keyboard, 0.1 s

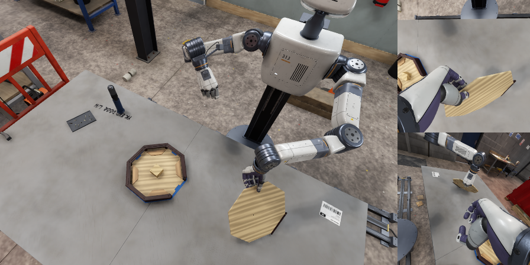R 104 691 653, 24 97 3, 32 -5 -95, 9, tips 17 30 106, 18 64 108, 6 44 74, -10 40 66, -21 39 60. L 291 831 263, 17 76 -63, 22 -65 -73, 0, tips 13 -39 124, 21 -52 124, 4 -51 124, -12 -50 121, -27 -51 109. Base. Camera 1048, 4 84 54, 100 -5 0

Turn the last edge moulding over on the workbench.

L> a3 f14 w11 thumb -1 10 7 index 1 -6 4 middle 0 -2 1 ring 0 -2 1 B 0 0 0.1
